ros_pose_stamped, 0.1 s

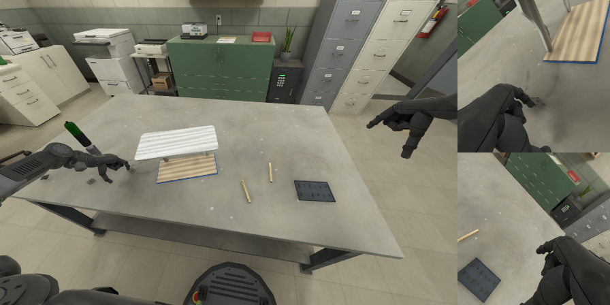R 471 -360 1092, 1 0 -100, 97 26 1, 71, tips 15 -12 123, 15 105 124, 6 43 74, -10 40 66, -21 39 60. L 434 579 791, -8 -10 -99, -93 38 4, 47, tips 15 -4 124, 15 -89 124, 6 -43 74, -9 -40 66, -21 -39 60. Base. Head 9 43. Camera 100 13 1365, 68 11 -72, 15 -99 -1
right_pose: {position: {x: 0.4714, y: -0.3596, z: 1.0922}, orientation: {x: 0.609, y: 0.793, z: 0.002, w: 0.002}}
right_gripper: {position: 0.0715}
right_thumb: {thumb_x: 0.0151, thumb_y: -0.0123, thumb_z: 0.1230}
right_index: {index_x: 0.0151, index_y: 0.1052, index_z: 0.1238}
right_middle: {middle_x: 0.0061, middle_y: 0.0432, middle_z: 0.0741}
right_ring: {ring_x: -0.0099, ring_y: 0.0398, ring_z: 0.0664}
right_little: {little_x: -0.0215, little_y: 0.0386, little_z: 0.0603}
left_pose: {position: {x: 0.4344, y: 0.5786, z: 0.7908}, orientation: {x: 0.559, y: -0.827, z: 0.017, w: 0.061}}
left_gripper: {position: 0.0470}
left_thumb: {thumb_x: 0.0151, thumb_y: -0.0044, thumb_z: 0.1235}
left_index: {index_x: 0.0154, index_y: -0.0893, index_z: 0.1238}
left_middle: {middle_x: 0.0064, middle_y: -0.0434, middle_z: 0.0743}
left_ring: {ring_x: -0.0095, ring_y: -0.0398, ring_z: 0.0660}
left_little: {little_x: -0.0212, little_y: -0.0391, little_z: 0.0596}
base: {forward: 0.0000, left: 0.0000, turn_left: 0.000}
head: {pan: 0.148, tilt: 0.753}

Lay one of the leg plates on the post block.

right_pose: {position: {x: 0.4713, y: -0.3597, z: 1.0922}, orientation: {x: 0.609, y: 0.793, z: 0.003, w: 0.002}}
right_thumb: {thumb_x: 0.0149, thumb_y: -0.0119, thumb_z: 0.1231}
right_index: {index_x: 0.0159, index_y: 0.1056, index_z: 0.1242}
right_middle: {middle_x: 0.0063, middle_y: 0.0438, middle_z: 0.0746}
right_ring: {ring_x: -0.0099, ring_y: 0.0399, ring_z: 0.0664}
right_little: {little_x: -0.0213, little_y: 0.0386, little_z: 0.0602}
left_pose: {position: {x: 0.4327, y: 0.5717, z: 0.7937}, orientation: {x: 0.558, y: -0.827, z: 0.017, w: 0.061}}
left_gripper: {position: 0.0472}
left_thumb: {thumb_x: 0.0145, thumb_y: -0.0038, thumb_z: 0.1236}
left_index: {index_x: 0.0154, index_y: -0.0894, index_z: 0.1238}
left_middle: {middle_x: 0.0064, middle_y: -0.0437, middle_z: 0.0738}
left_ring: {ring_x: -0.0095, ring_y: -0.0397, ring_z: 0.0659}
left_little: {little_x: -0.0210, little_y: -0.0391, little_z: 0.0596}
